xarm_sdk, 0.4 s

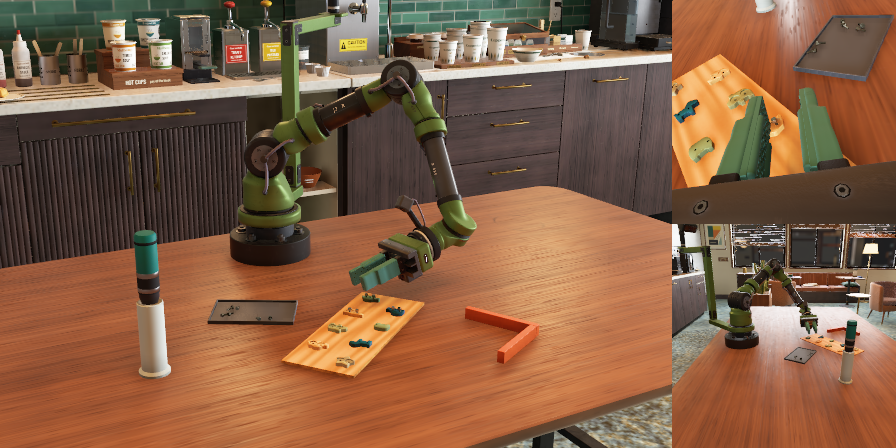R 271 -237 60, -62 -74 -27, -75 66 -6, 25. Camera 664 -1599 605, -29 91 -30, 95 31 0
arm.set_servo_cartesian([271.3, -237.3, 60.4, -167.3, -74.1, -143.5])
arm.set_gripper_position(227)

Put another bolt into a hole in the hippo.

arm.set_servo_cartesian([243.5, -294.2, 69.3, -184.7, -65.9, -97.7])
arm.set_gripper_position(191)
